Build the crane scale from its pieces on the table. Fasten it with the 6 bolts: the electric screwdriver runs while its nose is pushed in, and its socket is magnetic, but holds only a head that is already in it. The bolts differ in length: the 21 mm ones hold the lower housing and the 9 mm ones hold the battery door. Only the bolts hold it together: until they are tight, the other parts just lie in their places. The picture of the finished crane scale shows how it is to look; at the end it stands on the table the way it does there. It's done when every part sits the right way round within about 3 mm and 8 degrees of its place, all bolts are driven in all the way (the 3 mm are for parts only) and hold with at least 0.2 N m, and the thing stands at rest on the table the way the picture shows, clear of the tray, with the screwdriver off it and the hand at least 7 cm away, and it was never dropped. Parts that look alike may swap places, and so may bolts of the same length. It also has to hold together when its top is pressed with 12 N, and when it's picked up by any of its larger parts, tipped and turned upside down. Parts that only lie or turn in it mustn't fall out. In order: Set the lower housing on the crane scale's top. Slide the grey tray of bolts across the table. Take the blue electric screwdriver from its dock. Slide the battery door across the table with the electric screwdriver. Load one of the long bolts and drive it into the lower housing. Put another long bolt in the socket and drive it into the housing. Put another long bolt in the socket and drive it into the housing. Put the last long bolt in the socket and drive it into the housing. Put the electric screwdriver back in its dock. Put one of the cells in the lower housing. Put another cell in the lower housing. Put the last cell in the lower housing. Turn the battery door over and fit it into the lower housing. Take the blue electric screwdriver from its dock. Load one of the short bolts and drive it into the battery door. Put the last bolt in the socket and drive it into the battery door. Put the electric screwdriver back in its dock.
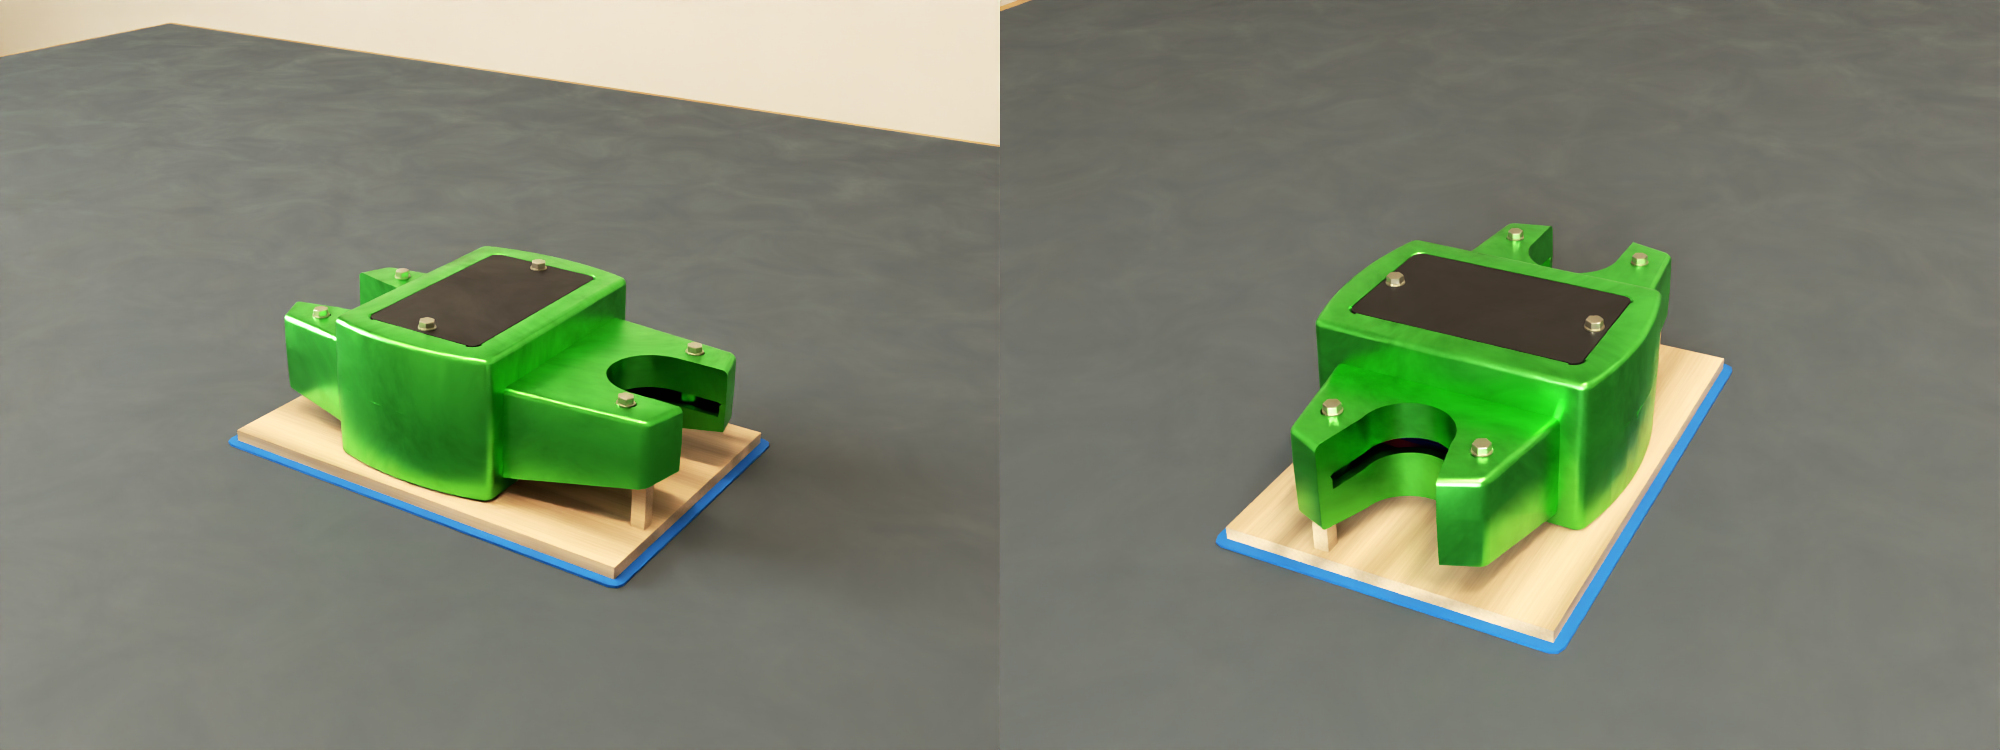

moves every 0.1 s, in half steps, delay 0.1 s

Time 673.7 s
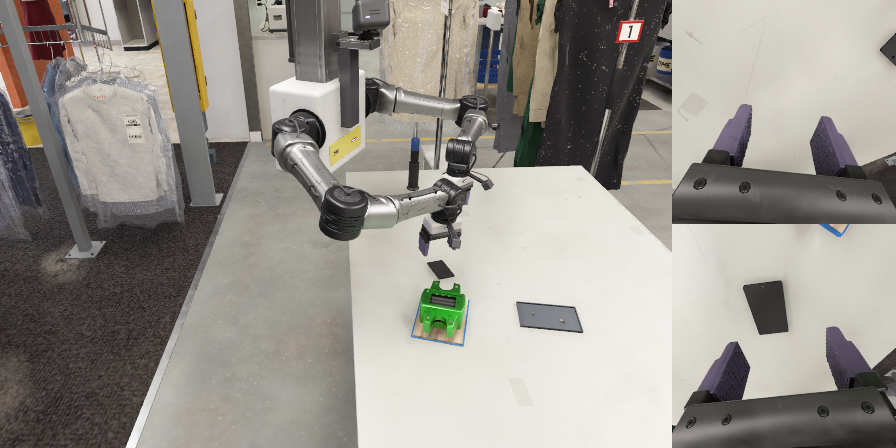C531 R568701550494599514404498471080e501639500 L590690600501600500422500438062e616641675

R514548510e516524510 L533464584500480500500
R500528500 L533462584502480500500e499472594
R498512498 L533464584502480500500
L533470586502478502500
L533462588500478500500
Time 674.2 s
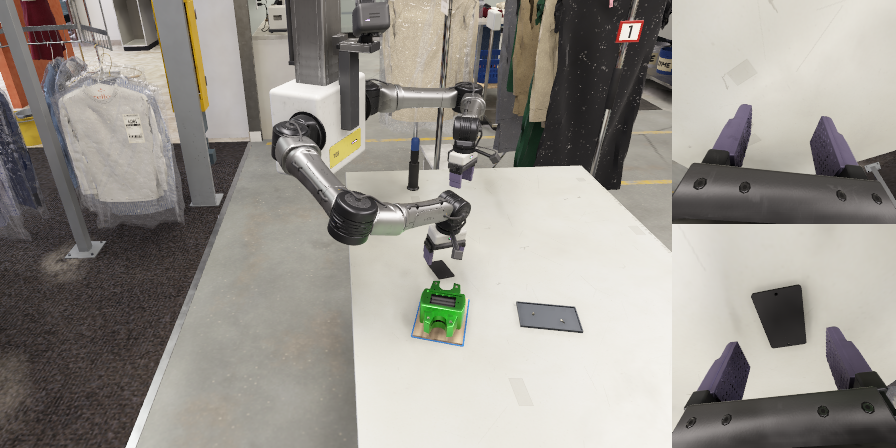C531 R571709552494599515403498475080e506644503 L599681622501600500435500424062e617635700

L533464588500480500500
L535464586500480500500
L535466584502478500500
L533464584502478500500
L531464584500480500500
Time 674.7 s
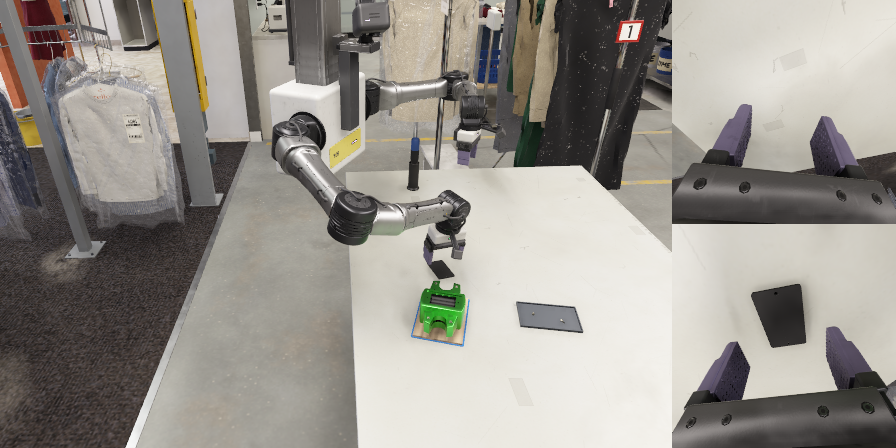C531 R571709552495599515403499475080e506644503 L608671645501600500451500413062e611631725

L531466582500480500500
L529470578502482500500
L525474566502484500500
L516482540500490500500
L506494514
